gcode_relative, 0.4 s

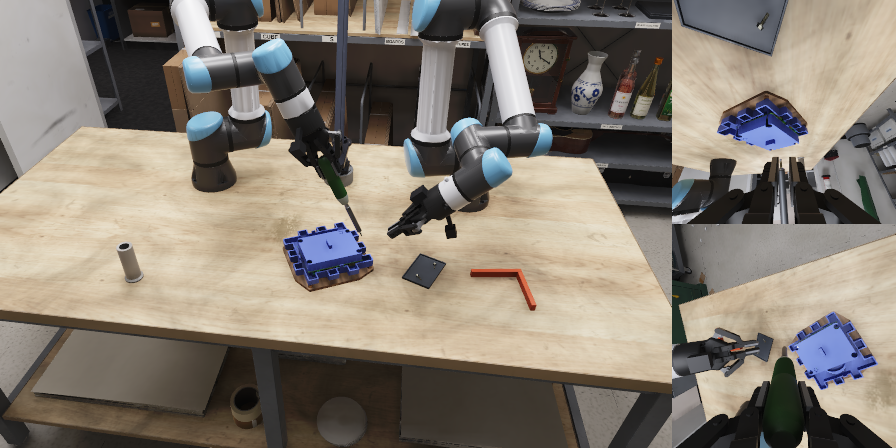R 460 38 324, 2 41 -91, -12 -90 -41, 30. L 471 209 171, -1 -72 -69, 100 -6 5, 11. Camera 1449 199 917, -79 -11 -60, -14 99 0

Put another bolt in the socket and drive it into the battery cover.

T1 G91 G1 X-30.0 Y-65.5 Z-17.3 A-17.7 B-0.2 C-0.3 S10.4
T2 G91 G1 X-3.0 Y31.5 Z-30.7 A21.6 B-7.5 C-17.7 S11.0
